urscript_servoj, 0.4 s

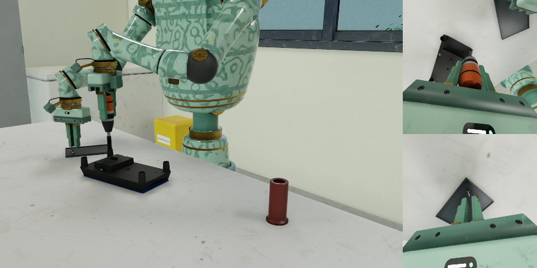R joints 35 15 -45 80 69 -114 -135, 460 -137 37, 0 0 -100, 52 -86 0, 10. L joints 51 14 -59 95 99 -136 54, 433 55 162, -1 0 -100, -87 -50 1, 36. Torso joints 389. Base. Camera 967 1070 395, -64 -72 -25, -75 66 0
servoj([0.6194, 0.2651, -0.7790, 1.3903, 1.2051, -1.9856, -2.3606]) # right
rq_move(231) # right
servoj([0.8927, 0.2457, -1.0262, 1.6586, 1.7268, -2.3770, 0.9378]) # left
rq_move(171) # left
set_torso([0.389])
set_base([0.000, 0.000, 0.0000])

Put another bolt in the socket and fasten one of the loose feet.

servoj([0.6235, 0.2492, -0.7974, 1.3201, 1.1548, -1.9036, -2.4274]) # right
servoj([0.9809, 0.2670, -1.0644, 1.6973, 1.8601, -2.4199, 1.0362]) # left
rq_move(193) # left
set_base([0.000, 0.000, 0.0001])
